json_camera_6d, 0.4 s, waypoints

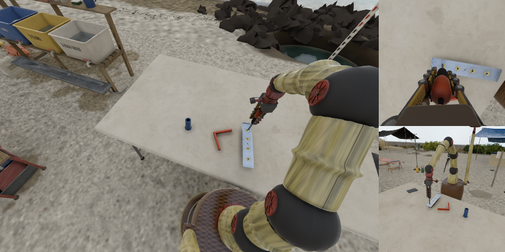R 393 -40 854, -1 52 86, 3 85 -52, 31. Base. Camera 869, 0 -53 -85
{"arm": {"position": [0.393, -0.040, 0.854], "rotation": [1.000, -0.021, 0.020, 0.028, 0.855, -0.518], "gripper": 0.031}, "base": [0.000, 0.000, 0.000]}

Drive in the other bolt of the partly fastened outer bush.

{"arm": {"position": [0.393, -0.038, 0.857], "rotation": [1.000, -0.020, 0.021, 0.028, 0.853, -0.521], "gripper": 0.015}, "base": [0.000, 0.000, 0.000]}
